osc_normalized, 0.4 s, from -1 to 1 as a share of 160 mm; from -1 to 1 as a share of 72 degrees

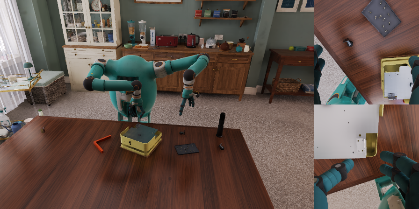R 303 98 178, -5 -3 -100, -32 -95 5, 39, tips 0 -29 146, 12 28 147, -12 28 147. L 332 441 271, 0 0 -100, 87 -50 0, 126, tips 0 75 145, 12 -74 147, -12 -74 147. Base. Camera 1554 379 922, -88 -10 -46, -11 99 1

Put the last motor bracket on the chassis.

[0.000, 0.000, 0.000, 0.000, 0.000, 0.000, 0.37, 0.000, 0.000, 0.000, 0.000, 0.000, 0.000, 0.000, 0.000, 0.000, 0.000, 0.000, 0.000, 0.000, 0.000, 0.000, -1.00, 0.000, 0.000, 0.000, 0.000, 0.000, 0.000, 0.000, 0.000, 0.000, 0.000, -0.051, 0.000]
